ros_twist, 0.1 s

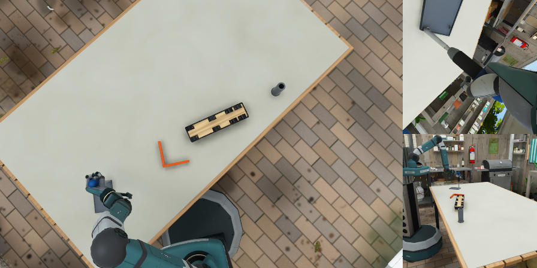R 512 366 177, 96 6 -26, -13 96 -24, 0, tips 36 63 103, 19 35 71, 6 36 69. Base. Camera 432 -86 1386, 11 -3 -99, -22 -98 1

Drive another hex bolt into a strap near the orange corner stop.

twist: {linear: {x: -0.024, y: 0.016, z: 0.000}, angular: {x: 0.01, y: 0.03, z: 0.03}}
gripper: {position: 0.000}
thumb: {thumb_x: 0.000, thumb_y: 0.000, thumb_z: 0.000}
index: {index_x: 0.000, index_y: 0.000, index_z: 0.000}
middle: {middle_x: 0.000, middle_y: 0.000, middle_z: 0.000}
cmd_vel: {linear: {x: 0.000, y: 0.000}, angular: {z: 0.00}}
